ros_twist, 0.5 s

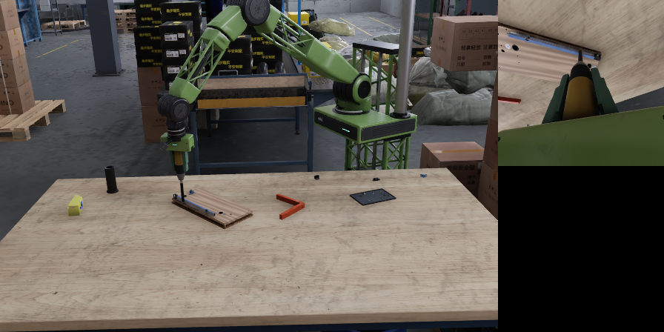R 949 164 153, -3 -5 -100, 75 -67 1, 34. Base. Camera 1456 1851 845, -39 -84 -37, -90 43 -3

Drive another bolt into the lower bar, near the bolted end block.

twist: {linear: {x: 0.010, y: 0.004, z: 0.000}, angular: {x: -0.02, y: 0.06, z: 0.00}}
gripper: {position: 0.023}
cmd_vel: {linear: {x: 0.000, y: 0.000}, angular: {z: 0.000}}
